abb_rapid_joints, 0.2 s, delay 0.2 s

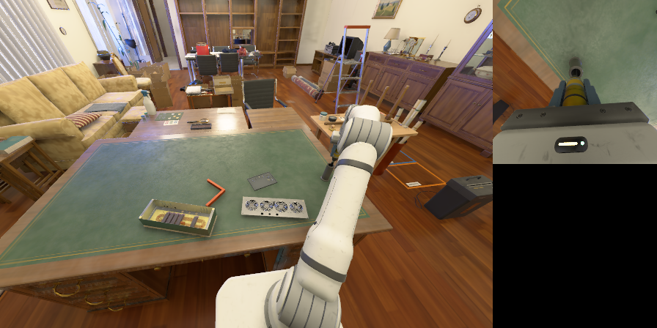R joints 36 47 61 0 72 -8, 613 -404 181, 1 1 -100, 47 88 1, 33. Torso joints 430. Base. Camera 7 140 709, 74 -9 -66, -12 -99 0
MoveAbsJ [36.3,47.4,60.6,0.1,72.1,-8.2], vmax, fine, tool0;
g_MoveTo 33.0;
Set_torso [430.0];
Set_base [0.0,0.0,0.0];

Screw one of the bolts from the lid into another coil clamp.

MoveAbsJ [36.2,45.9,55.6,0.1,78.7,-8.8], vmax, fine, tool0;
g_MoveTo 0.2;
Set_base [-0.1,0.0,0.0];
